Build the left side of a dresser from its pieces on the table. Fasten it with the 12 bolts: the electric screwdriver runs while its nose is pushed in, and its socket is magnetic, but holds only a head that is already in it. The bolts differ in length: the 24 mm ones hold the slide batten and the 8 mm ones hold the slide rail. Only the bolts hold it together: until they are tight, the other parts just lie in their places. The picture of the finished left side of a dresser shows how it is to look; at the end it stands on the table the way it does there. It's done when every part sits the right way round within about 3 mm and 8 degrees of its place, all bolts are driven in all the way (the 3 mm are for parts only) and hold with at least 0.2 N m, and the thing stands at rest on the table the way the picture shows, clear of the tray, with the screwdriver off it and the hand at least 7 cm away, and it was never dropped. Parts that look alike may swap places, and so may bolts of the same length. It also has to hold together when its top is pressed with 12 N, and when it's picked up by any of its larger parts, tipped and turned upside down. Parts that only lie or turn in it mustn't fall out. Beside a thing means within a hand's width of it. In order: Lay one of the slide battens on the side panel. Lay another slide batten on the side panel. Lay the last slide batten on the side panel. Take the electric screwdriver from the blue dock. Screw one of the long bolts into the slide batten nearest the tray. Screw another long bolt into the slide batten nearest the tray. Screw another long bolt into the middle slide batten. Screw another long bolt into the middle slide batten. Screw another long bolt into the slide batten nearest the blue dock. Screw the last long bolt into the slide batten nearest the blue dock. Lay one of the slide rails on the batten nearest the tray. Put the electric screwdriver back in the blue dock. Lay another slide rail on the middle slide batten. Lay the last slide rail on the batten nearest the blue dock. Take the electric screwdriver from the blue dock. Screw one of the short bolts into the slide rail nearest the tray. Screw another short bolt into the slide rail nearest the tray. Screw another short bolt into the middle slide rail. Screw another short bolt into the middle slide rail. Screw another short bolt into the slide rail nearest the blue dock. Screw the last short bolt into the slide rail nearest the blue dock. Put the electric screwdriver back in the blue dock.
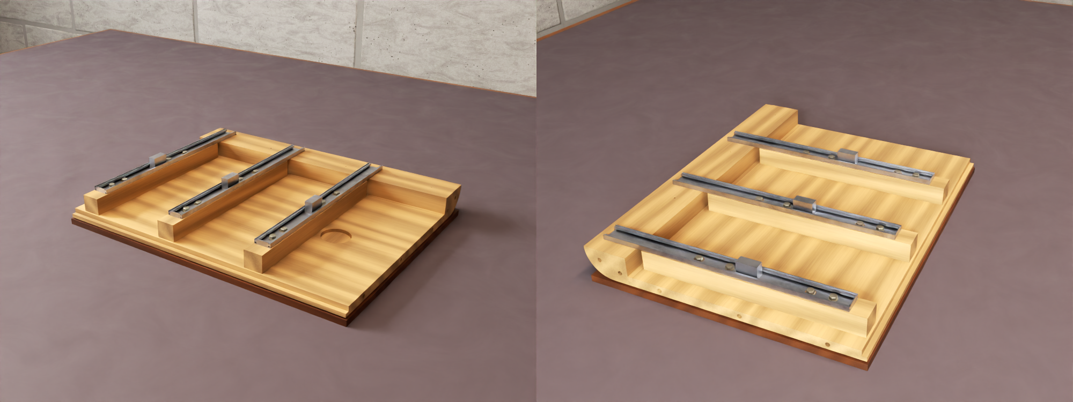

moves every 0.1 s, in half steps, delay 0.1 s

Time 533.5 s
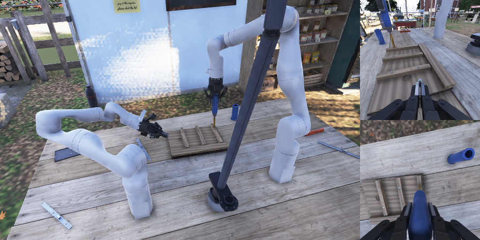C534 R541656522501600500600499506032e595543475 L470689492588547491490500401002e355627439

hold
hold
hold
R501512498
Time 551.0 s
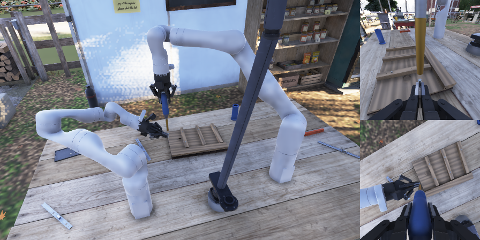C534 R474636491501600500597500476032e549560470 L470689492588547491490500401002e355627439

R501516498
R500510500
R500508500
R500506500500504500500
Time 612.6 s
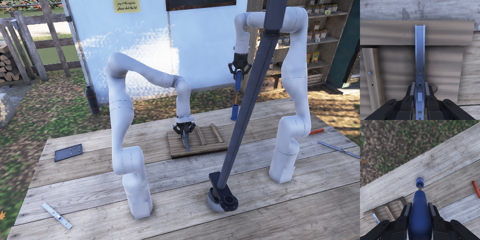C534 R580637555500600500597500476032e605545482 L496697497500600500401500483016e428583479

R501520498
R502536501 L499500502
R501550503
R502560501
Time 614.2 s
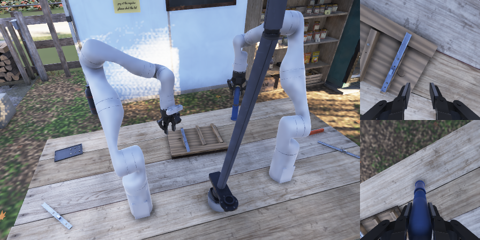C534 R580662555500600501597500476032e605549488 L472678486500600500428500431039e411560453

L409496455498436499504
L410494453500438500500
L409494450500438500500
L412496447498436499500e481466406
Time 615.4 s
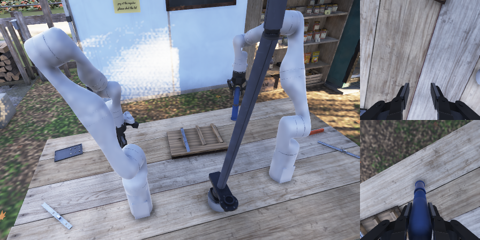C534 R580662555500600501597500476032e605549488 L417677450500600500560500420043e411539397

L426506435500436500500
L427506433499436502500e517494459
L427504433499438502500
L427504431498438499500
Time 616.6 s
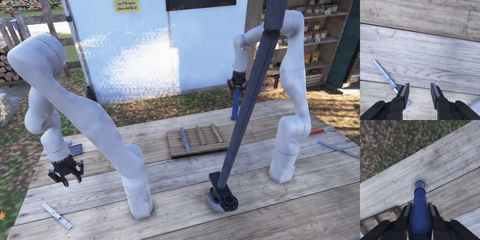C534 R580662555500600501597500476032e605549488 L372683403501600500588499548043e412540377

L442514423499438502500
L448524431498446499500
L455536442498456499500e453526477
L470550461498472499500
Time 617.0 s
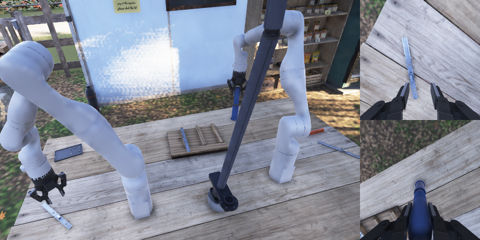C534 R580662555500600501597500476032e605549488 L361688388501600501561499579043e404544372

L484556478499486502500
L494550494
L500536500499500502500
L501520503
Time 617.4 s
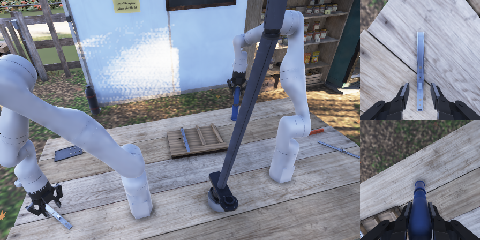C534 R580662555500600501597500476032e605549488 L359698385500600501555499583043e394549371

hold
hold
hold
hold
hold
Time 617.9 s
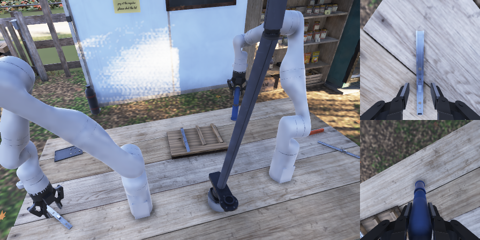C534 R580662555500600501597500476032e605549488 L359699385500600500555500583043e394550371

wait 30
R500504500498500499528 L500504500
L500512500
L501520498
L501524496
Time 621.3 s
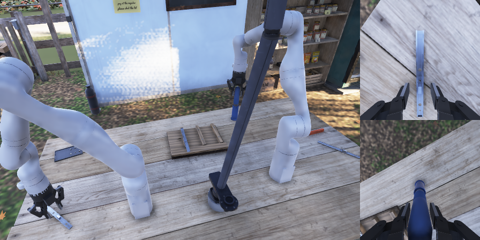C534 R580663555500600500597500476061e605549489 L359701385500600500556500583043e392551371

L503522499
L502514501
R500492500 L500508500
R500480500 L501508498
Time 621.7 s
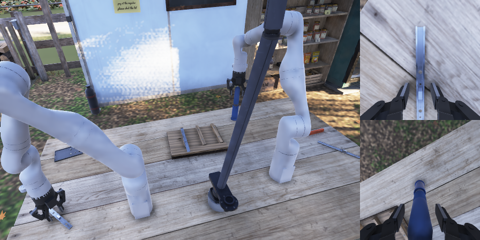C534 R580662555500600500597500476060e605549489 L359705385500600500555500583043e389553372

R499458502 L502506501500500500460
R500432500 L500502500500500500460
R503412497502502501500 L500500500500500500460
R509406492500504500500 L500500500500500500465
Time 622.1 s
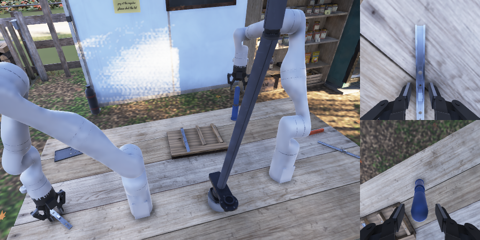C534 R580649555500600501597500476060e606546483 L359706385500600501556499583015e388553372

R527424479498514499500
R556460461498528499500
R579496447500538500500
R588516442500540500500
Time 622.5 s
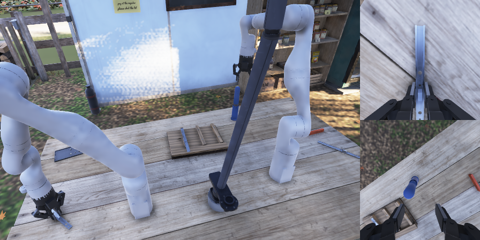C534 R591639547501600501591500458060e609541473 L359706385500600500556500583016e388553372

R588520440500542500500 L500496500
R586524441499542502500 L500484500
R583526442500540500482 L498466499
R581526442500540500500 L496448501
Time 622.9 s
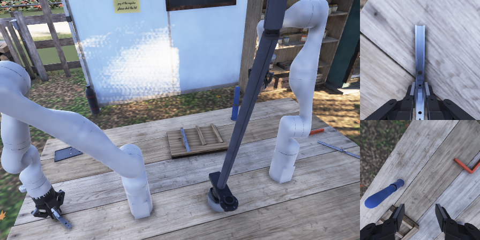C534 R609644535500600501574500433060e612537461 L359702385500600500556500583016e391551372

R582526440500540500500 L497442501
R584526440500542500500 L498454499
R579528441498540499500 L500474500
R581528442498540499500 L500490500
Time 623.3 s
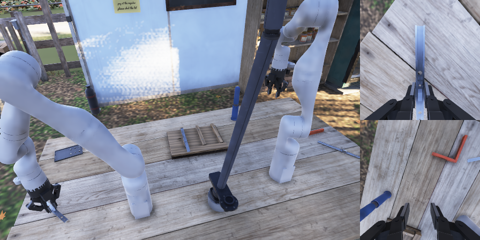C534 R627650522500600500550500413042e614535453 L359693385500600500556500583016e400546371

R583530442500540500500
R585532443500540500500 L500500500
R583532444500540500500
R584530445501540498500
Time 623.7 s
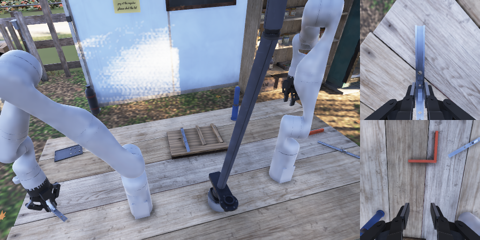C534 R645657510499600500521500402042e617534450 L359692385500600501556499583016e400546371

R585530443501540498500
R584532440500540500500
R582536440500540500500
R583538442499538497500
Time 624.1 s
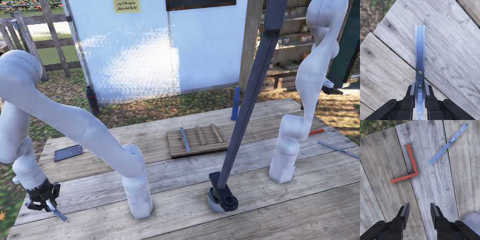C534 R663664497500600501491501400042e621535452 L359692385500600501556499583016e400546371

R581540444498538499500e544512520
R581542444500538500500
R580542446501538498500
R580542446501538498500
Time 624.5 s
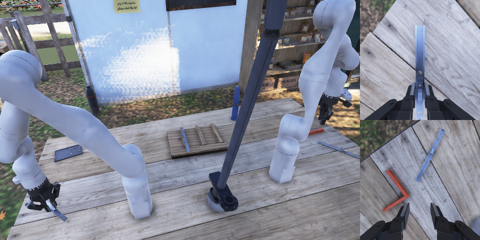C534 R681674485500600500463500407042e632538458 L359692385500600501556499583016e400546371

R579540447500540500500
R578542445500540500500
R571544449501534498500
R560546456501528498500
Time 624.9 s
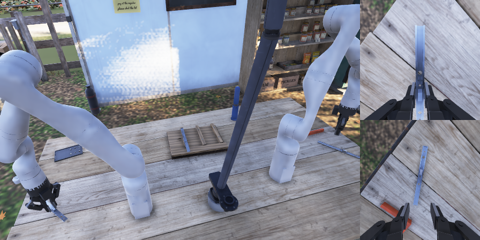C534 R697683473500600500438500421042e646544462 L359692385500600501556499583016e400546371

R543552471500520500500
R525560481500512500500
R509558490501506498500
R501546498
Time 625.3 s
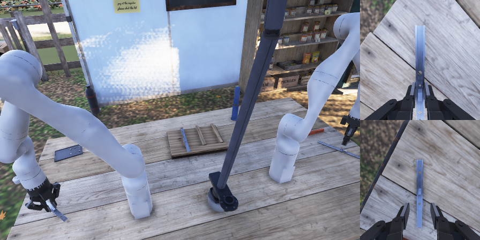C534 R704695469499600500430500428042e658551465 L359692385500600500556500583016e400546371

R497528501
R499512502
R501502503500500500500
R500500500
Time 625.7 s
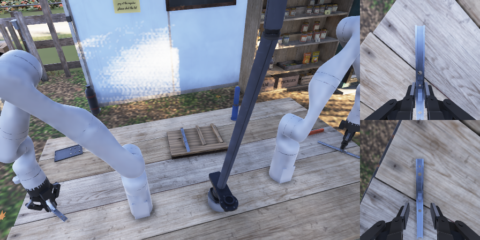C534 R704699469500600500430500429042e661553466 L359692385500600500556500583016e400546371

hold
hold
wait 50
R500504500 L503498503500502500500
R498512499 L511494512500508500500
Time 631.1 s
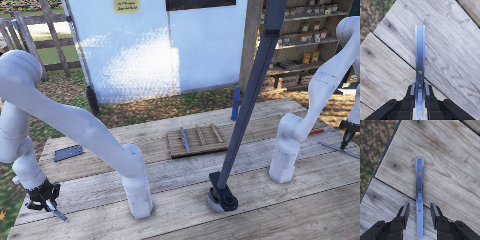C534 R704699469500600500430500429042e661553466 L359692385500600501556499583016e400546371

R496520499 L523488526498518499500
R498524499 L540480546498532499500
R500522500 L552472560499544502500
R500516500 L561470567500552500500
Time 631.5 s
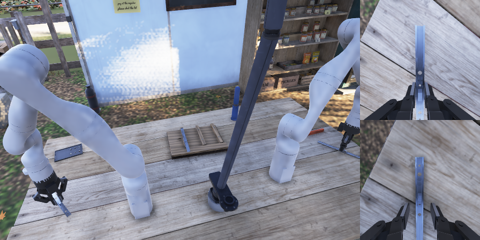C534 R703704469500600500430500428042e664556467 L367688394500600500573501568016e406542376

R500510500 L564470570500554500500e545478516
R499508502 L565470573501554498500
R499506502500500500460 L567472574501554498500
R499504502500500500460 L567474574501556498500
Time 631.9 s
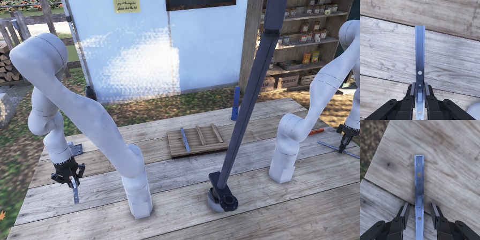C534 R703706469500600500430500429042e665557468 L382681412499600499596501528016e416538381

R500500500500500500460 L569476574501556498500
R500500500500500500465 L571476575501556498500
L571476573503556499500
L571480568501556498500
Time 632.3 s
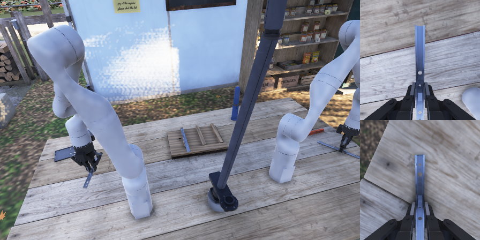C534 R703706469500600500430500429015e665557468 L396676426499600499600501491016e425535385

L573482569501556498500
L575482570501558498500e498500512
R500496500 L577482568501558498500
R500486500 L580486565501558498500
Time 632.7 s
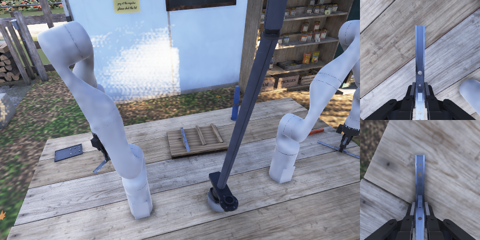C534 R703705469500600500430500429015e665557468 L412672440498600499587501450016e427534389

R500466500 L580488565501558498500
R502446501 L582490566499558497500
R502440501 L585492564499558497500
R502452501e469476486 L585494562501558498500
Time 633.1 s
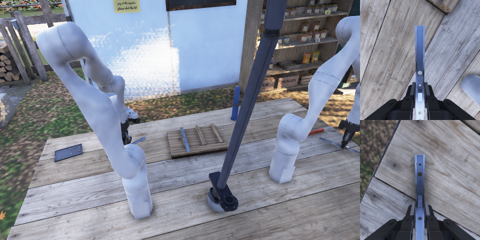C534 R703695469500600501430500429015e658551466 L430670454498600499557500418016e420536398

R500472500 L586494561501558498500
R502488501 L588498559500558500500
R500498500 L589500557500558500500
L588500553500558500500e483534602
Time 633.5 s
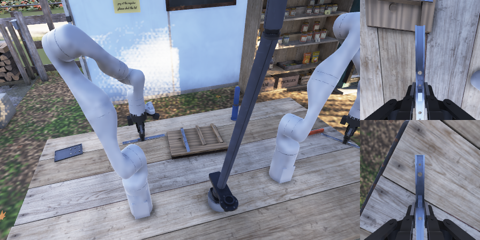C534 R704692469500600500430500429015e656550464 L449669467498600499517499401016e414541417

L586500552501558498500
L587504550500558500500
L587506548500558500500
L587508548500558500500
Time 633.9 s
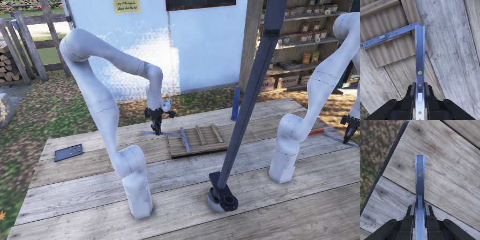C534 R704692469500600500430500429015e656550464 L467670478498600499473499404016e414550439

L590510547500556500500
L593512544500556500500
L594514542500556500500
L592516541500556500500
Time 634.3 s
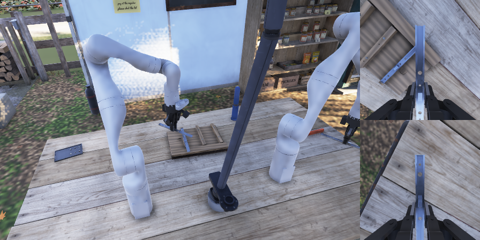C534 R704692469500600500430500429015e656550464 L487673488498600499435498424016e423560459

L590518541500556500500
L592520541500556500500e563564572
L594522542500554500500
L590526539500552500500
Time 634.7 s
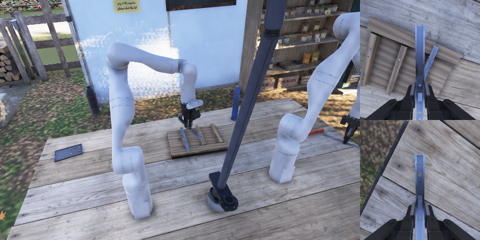C534 R704692469500600500430500429015e656550464 L507677497498600499410497457016e437574475

L578532533501546498500
L554542523501532498500
L531548514503518499500
L515552507503508499500
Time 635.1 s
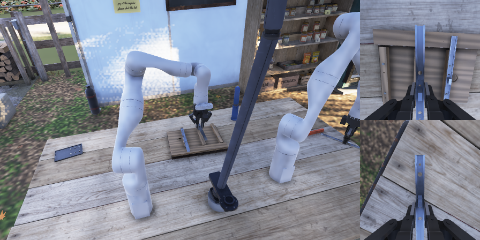C534 R704692469500600500430500429015e656550464 L520685502498600499402497482016e449584483

L505550504
L502542501500500500500
L502526501
L500512500
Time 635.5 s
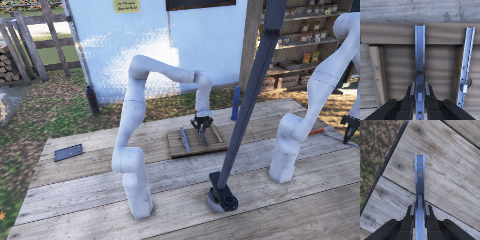C534 R704692469500600500430500429015e656550464 L521694502498600499401498483016e451589485

hold
hold
hold
hold
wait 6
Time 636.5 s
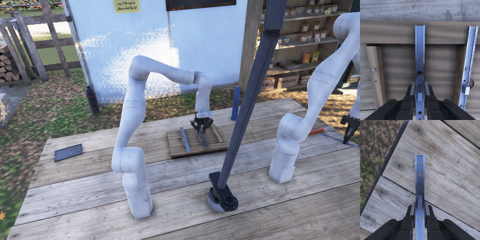C534 R704692469500600500430500429015e656550464 L521695502498600499402498483016e451589485

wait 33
L501500498
L499502496e497508503
L498506493
L495508494
L499508497
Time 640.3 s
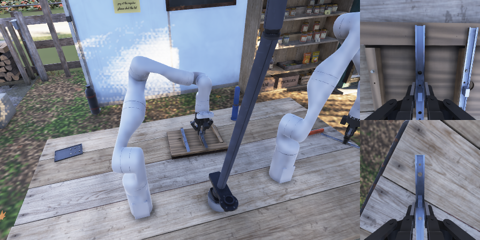C534 R704692469500600500430500429015e656550464 L521696501498600499402498483016e450590486

L500506500
L500506500
L500504500
L501504498
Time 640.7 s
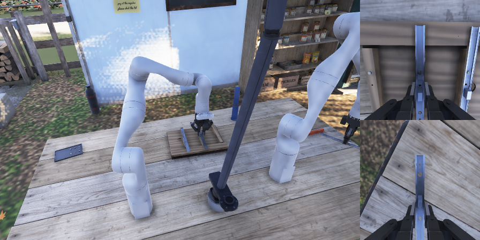C534 R704692469500600500430500429015e656550464 L520697501498600499402498483016e450590486

L500502500
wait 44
L500502500500502500500
hold
hold
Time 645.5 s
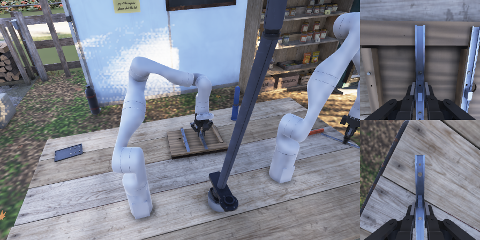C534 R704692469500600500430500429015e656550464 L520697501498600499401498484016e450590486

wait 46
L499502502
hold
hold
L501502503500498500500
hold
hold
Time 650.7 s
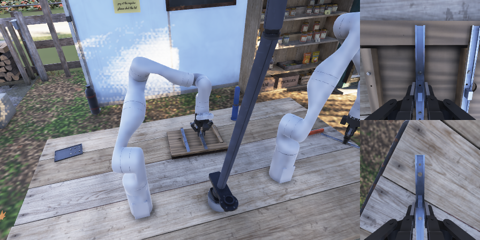C534 R704692469500600500430500429015e656550464 L521697502498600499401497483016e450591486

hold
L499502502
hold
hold
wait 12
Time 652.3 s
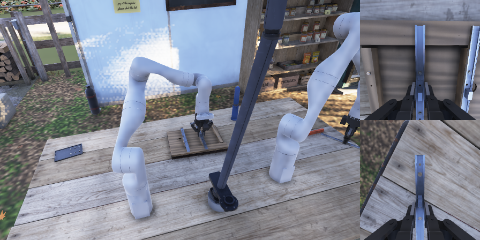C534 R704692469500600500430500429015e656550464 L521697502498600499401498483016e450591486

hold
hold
hold
hold
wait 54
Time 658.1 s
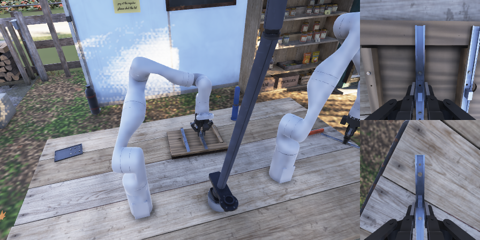C534 R704692469500600500430500429015e656550464 L521697502498600499401498483016e450591486

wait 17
R497498501500498500500 L499502502500500500522
R486496506500494500500
R470494516500486500500
R447488529499474497500
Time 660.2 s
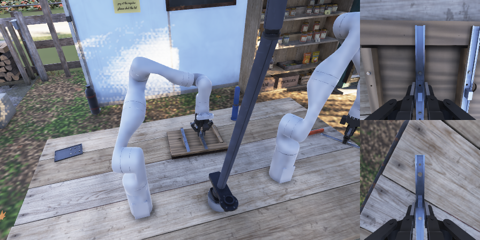C534 R701691470499600500432500426015e654548464 L520698502497600499402497483032e450591486

R429484540499466497500
R416484547500460500500
R412484548499456502500 L500496500
R408480546500454500500 L500486500
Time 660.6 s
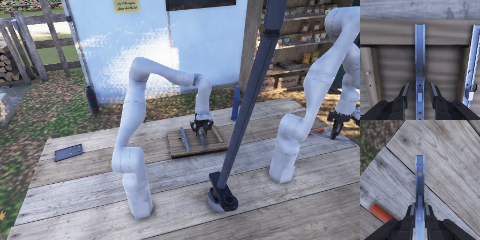C534 R686688479500600500454500411015e642543464 L521698502498600499401497483038e450591486

R406480546500456500500 L500470500
R406482546500456500500 L498448499500498500500
R405484543499454502500 L487432500500492500500
R403484541499454502500 L461432498500478500500
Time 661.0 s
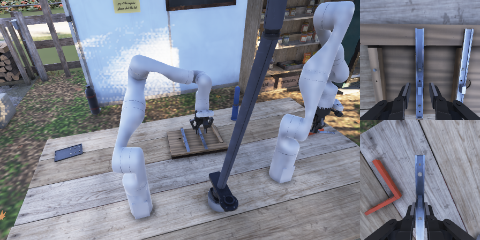C534 R665684488501600500487500401015e629539461 L520689501498600499402498482038e448585483

R402486538500454500500 L432448497500464500500
R401488536500454500500 L409470495498454499500e424460468
R398488531500454500500 L401486494498448499500
R396490530500454500500 L397496493498446499500
